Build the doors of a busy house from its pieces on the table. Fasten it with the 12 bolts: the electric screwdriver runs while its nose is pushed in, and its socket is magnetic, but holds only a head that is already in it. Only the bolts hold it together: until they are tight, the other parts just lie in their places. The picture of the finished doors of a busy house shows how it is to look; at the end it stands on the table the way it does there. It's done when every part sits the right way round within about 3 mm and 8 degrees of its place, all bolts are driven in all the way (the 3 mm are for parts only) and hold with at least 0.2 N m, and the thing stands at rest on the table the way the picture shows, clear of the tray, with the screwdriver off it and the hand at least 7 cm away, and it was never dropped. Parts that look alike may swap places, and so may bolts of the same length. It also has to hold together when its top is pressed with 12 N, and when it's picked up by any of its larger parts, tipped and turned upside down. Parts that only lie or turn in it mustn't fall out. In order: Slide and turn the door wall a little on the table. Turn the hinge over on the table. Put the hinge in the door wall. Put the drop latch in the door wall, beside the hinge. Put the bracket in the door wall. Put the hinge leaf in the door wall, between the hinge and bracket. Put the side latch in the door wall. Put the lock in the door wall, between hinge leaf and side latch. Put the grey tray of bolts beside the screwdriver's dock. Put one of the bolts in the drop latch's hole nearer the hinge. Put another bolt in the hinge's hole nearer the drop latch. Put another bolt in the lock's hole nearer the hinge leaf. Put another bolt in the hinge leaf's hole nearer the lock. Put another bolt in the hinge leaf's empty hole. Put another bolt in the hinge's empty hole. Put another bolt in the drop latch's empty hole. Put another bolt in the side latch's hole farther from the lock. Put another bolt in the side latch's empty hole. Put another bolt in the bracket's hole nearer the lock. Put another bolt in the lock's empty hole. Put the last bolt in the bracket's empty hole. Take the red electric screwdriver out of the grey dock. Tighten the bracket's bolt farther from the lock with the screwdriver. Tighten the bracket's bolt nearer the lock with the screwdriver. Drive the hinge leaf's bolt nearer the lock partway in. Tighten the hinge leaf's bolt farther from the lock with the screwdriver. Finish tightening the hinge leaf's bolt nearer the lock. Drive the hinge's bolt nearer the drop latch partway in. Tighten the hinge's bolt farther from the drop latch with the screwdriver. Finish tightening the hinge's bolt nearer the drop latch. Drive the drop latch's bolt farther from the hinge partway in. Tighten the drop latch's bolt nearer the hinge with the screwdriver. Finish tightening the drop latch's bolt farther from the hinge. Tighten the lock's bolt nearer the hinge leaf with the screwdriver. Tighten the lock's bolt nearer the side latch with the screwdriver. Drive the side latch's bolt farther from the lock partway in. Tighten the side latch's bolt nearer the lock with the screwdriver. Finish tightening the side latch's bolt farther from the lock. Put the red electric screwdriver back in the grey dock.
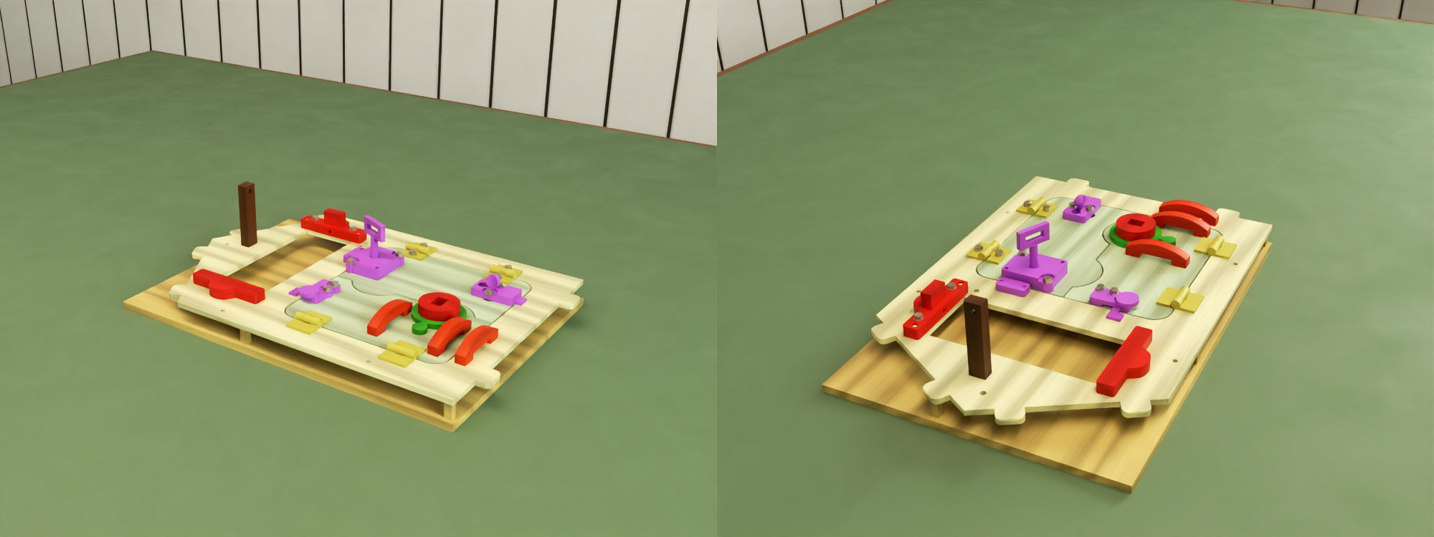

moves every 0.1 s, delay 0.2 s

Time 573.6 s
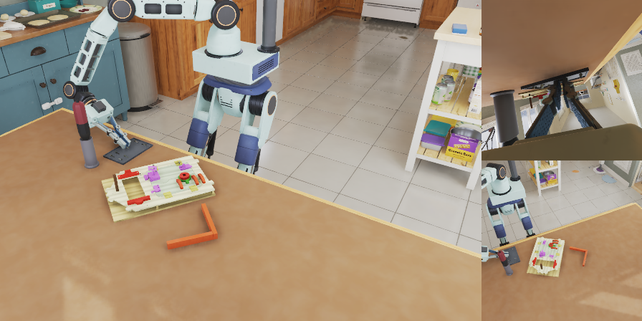C533 R394686571568546443564500577006e397583624

hold
hold
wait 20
R500499500
R500493500
R502488499498498502500
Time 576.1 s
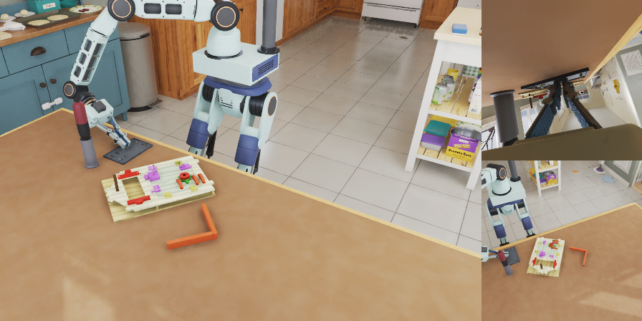C533 R394686571568546443564500577006e397583627

R504486498496496506500
R505487496494494509500
R507488495492492511500
R508490495491491512500
R509491495491490512500
